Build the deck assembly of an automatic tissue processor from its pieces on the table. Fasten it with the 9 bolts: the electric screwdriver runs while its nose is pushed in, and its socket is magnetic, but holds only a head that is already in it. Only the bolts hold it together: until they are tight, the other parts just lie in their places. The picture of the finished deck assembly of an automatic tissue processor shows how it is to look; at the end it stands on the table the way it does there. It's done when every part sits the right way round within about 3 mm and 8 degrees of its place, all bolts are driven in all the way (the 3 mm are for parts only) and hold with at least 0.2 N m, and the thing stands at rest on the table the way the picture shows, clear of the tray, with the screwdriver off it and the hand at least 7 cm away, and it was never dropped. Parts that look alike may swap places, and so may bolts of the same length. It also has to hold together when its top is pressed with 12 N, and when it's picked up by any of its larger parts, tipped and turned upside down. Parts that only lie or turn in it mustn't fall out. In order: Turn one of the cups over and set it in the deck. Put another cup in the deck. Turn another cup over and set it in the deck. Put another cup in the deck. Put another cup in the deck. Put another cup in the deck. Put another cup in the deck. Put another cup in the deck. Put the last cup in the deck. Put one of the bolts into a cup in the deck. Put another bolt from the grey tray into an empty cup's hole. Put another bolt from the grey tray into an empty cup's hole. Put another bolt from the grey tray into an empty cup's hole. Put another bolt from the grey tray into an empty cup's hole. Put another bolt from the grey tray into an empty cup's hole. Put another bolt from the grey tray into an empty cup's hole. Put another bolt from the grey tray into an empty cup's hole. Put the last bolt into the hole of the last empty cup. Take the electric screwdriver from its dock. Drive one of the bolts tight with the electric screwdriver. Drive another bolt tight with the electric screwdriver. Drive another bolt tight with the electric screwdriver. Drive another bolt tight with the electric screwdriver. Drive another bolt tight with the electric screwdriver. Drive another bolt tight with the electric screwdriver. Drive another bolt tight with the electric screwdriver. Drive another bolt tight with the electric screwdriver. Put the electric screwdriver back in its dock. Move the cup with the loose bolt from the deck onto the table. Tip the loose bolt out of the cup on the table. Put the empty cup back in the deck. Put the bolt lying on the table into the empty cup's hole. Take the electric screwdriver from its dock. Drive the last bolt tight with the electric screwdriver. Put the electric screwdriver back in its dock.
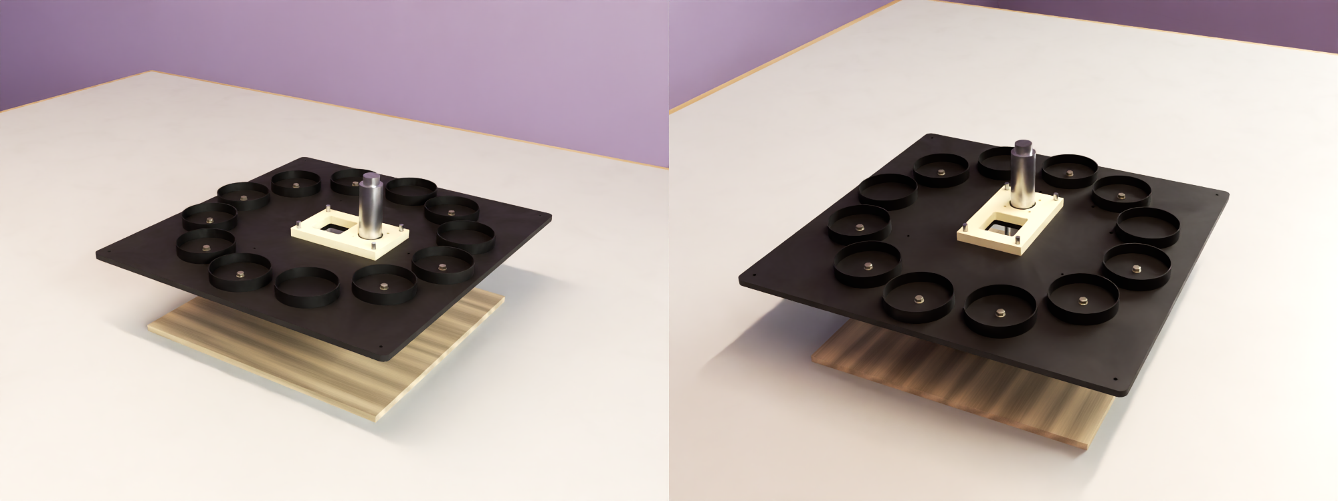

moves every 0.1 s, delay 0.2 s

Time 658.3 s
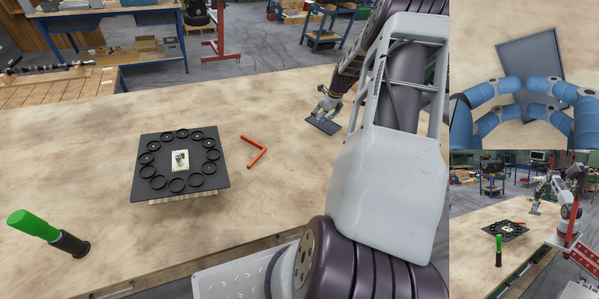C548 R618645427509598517593486534005t519489631i518510631m482510631r482490630e581528347 E484548

R518508507502510499500
R508503503501504499500
hold
hold
hold
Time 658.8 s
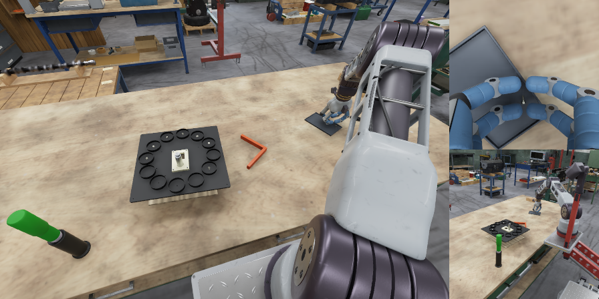C548 R632652432514598515599485508005t519489631i518510631m482510631r482490630e587542350 E484548

hold
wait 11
R500501502500501500500
R499501504
R499502505500501500500
R499502505500501500500
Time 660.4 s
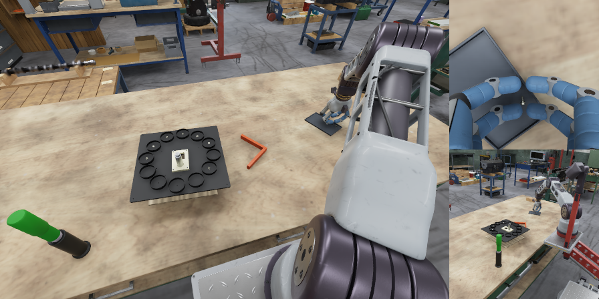C548 R632652433514598515599484507005t519489631i518510631m482510631r482490630e587542350 E484548

R500504503500501500500
R500504501
R500504500
hold
R500502500
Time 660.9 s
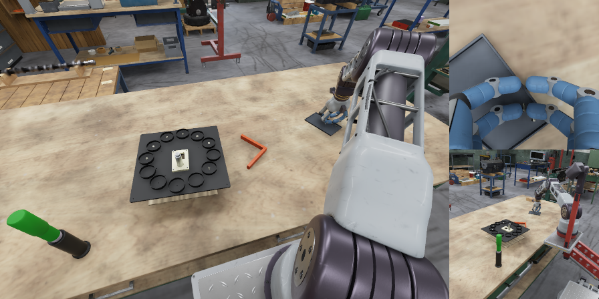C548 R632653434515598515599484506005t519489631i518510631m482510631r482490630e587545351 E484548

hold
R500502500
hold
R500502500
R500500500
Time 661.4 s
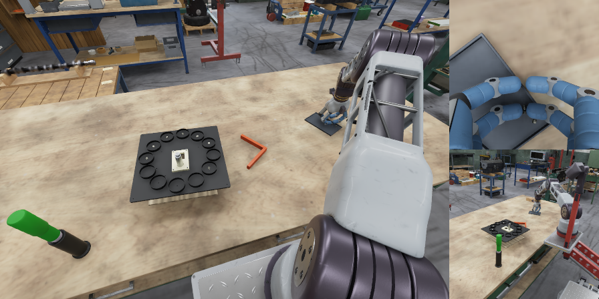C548 R632654435515598515599484506005t519489631i518510631m482510631r482490630e587545352 E484548

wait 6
R500500501499499500500r500500501
Rt500504500i500496500m500497500r500503501
Rt500505500i500495500m500495500r500505500
Rt500505500i500495500m500495500r500505500
Rt500501499i500498499m500498499r500502499
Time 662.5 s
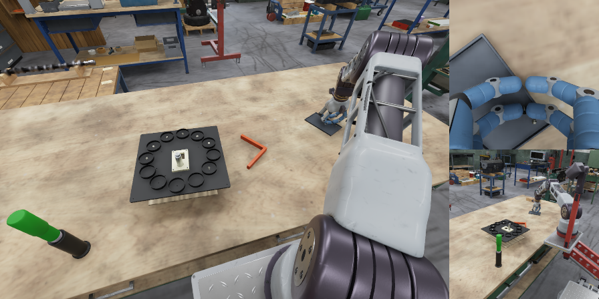C548 R632654435514598514599484507001t519491631i518508631m482509631r482491631e587546352 E484548

Rt500502498i500496498m500497498r500504498
Ri500496497
Ri500496498m500496498
hold
hold
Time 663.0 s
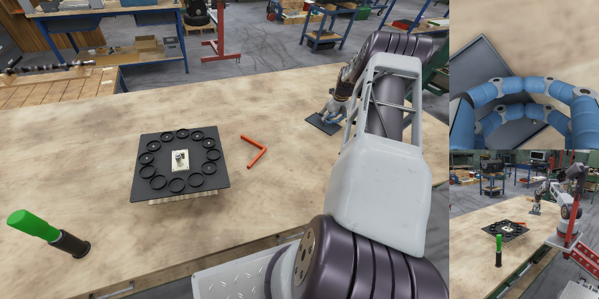C548 R632654435514598514599484507000t519493630i518506631m482507631r482493631e587546352 E484548

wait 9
R498497499500499500500
R495492497500497501500
R487488492499492503500
R477489484498485505500
R467491476497478507500
R462492472497475509500
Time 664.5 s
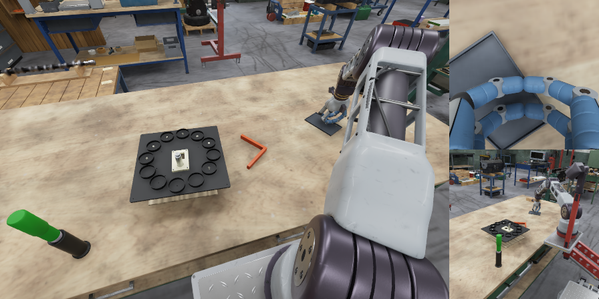C548 R629651433512598515598486513000t519493630i518506631m482507631r482493631e586542351 E484548

R459494471495473509500
R458498471494473509500
R457500471493473508500
R458500470493473508500
R457501470492472507500
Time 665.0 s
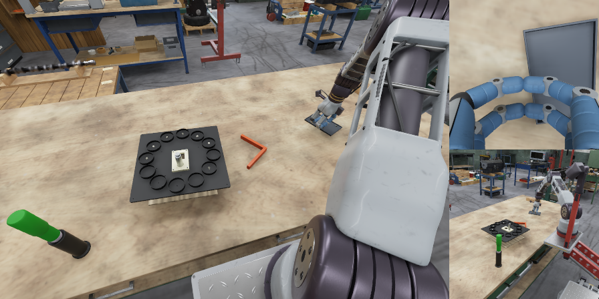C548 R608648419493599509584501555000t519493630i518506631m482507631r482493631e582527346 E484548

R458504469491472506500
R459506470491473505500
R461509470491474504500
R467510474491478503500
R476508480493484502500
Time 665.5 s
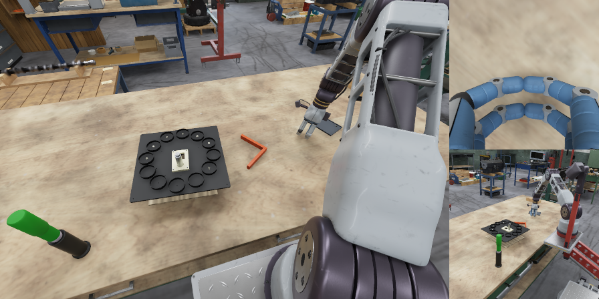C548 R586649402482598488546519587000t519493630i518506631m482507631r482493631e574522346 E484548

R486505488496490501500
hold
R499501499
hold
hold
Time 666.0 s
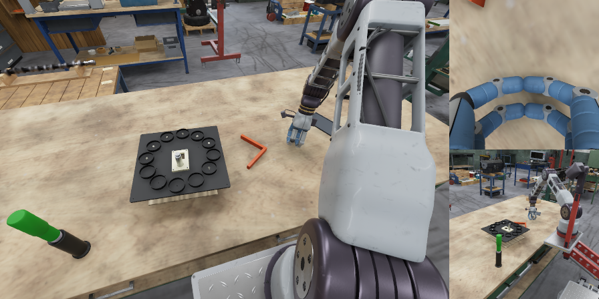C548 R575653393485595474521529593000t519493630i518506631m482507631r482493631e567522349 E484548

hold
R501501500m500497498
R501503499i500497498r500503498
Ri500498499m500497499
R500502500
R500502500m500498499
R500502500
